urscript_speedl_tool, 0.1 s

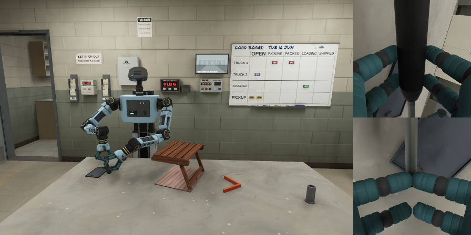R -505 566 1390, 1 100 0, -90 1 -44, 0, tips 19 -7 109, 19 7 109, -19 8 109, -19 -8 109. L -442 553 1267, -73 58 -37, -52 -82 -25, 22, tips 19 19 130, 19 -19 130, -19 -19 130, -19 19 130. Base. Camera 625, 0 18 98, 100 0 0

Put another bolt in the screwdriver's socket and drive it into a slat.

speedl(in_tool([-0.034, -0.002, -0.002, 0.00, 0.00, 0.00]), a=5) # right
rq_move(242) # right
set_thumb([0.000, -0.042, 0.001]) # right
set_index([0.000, 0.042, 0.002]) # right
set_middle([0.000, 0.028, 0.008]) # right
set_ring([0.000, -0.028, 0.008]) # right
speedl(in_tool([0.031, 0.006, -0.007, 0.00, 0.00, 0.00]), a=5) # left
rq_move(239) # left
set_thumb([0.000, 0.000, 0.000]) # left
set_index([0.000, 0.000, 0.000]) # left
set_middle([0.000, 0.000, 0.000]) # left
set_ring([0.000, 0.000, 0.000]) # left
set_base([0.000, 0.000, 0.00])
